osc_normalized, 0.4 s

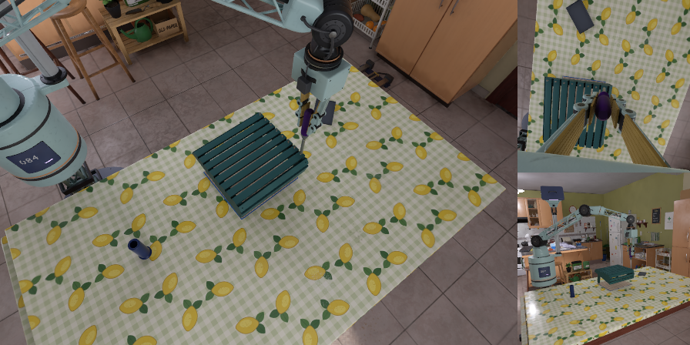R 690 803 349, 0 0 -100, 100 7 0, 30. Base. Camera 1076 345 1050, -41 29 -87, 57 82 0

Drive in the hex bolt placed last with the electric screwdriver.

[-0.001, 0.000, -0.025, 0.000, 0.000, 0.000, 1.00, 0.000, 0.000, 0.000]
